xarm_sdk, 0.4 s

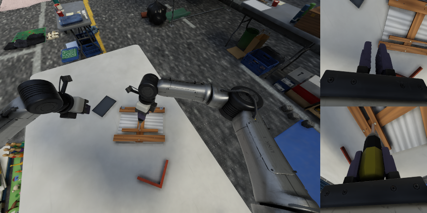R 440 81 194, -25 24 -94, 87 -36 -32, 32. L 432 330 261, 26 0 -97, 0 -100 0, 13. Base. Head 0 62. Camera 224 0 679, 47 0 -88, 0 -100 0
right.set_servo_cartesian([440.2, 81.3, 193.5, -160.9, -6.6, 65.2])
right.set_gripper_position(291)
left.set_servo_cartesian([431.8, 329.9, 260.7, -179.7, -14.9, -0.2])
left.set_gripper_position(115)
base.move(0.0, 0.0, 0.0)
head.move(0.0, 62.0)

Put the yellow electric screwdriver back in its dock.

right.set_servo_cartesian([439.9, 33.6, 232.5, -164.1, -5.1, 58.1])
right.set_gripper_position(1)
left.set_servo_cartesian([432.1, 329.8, 260.8, -179.8, -15.0, -0.2])
base.move(0.1, -0.2, 0.0)
head.move(-0.2, 62.0)
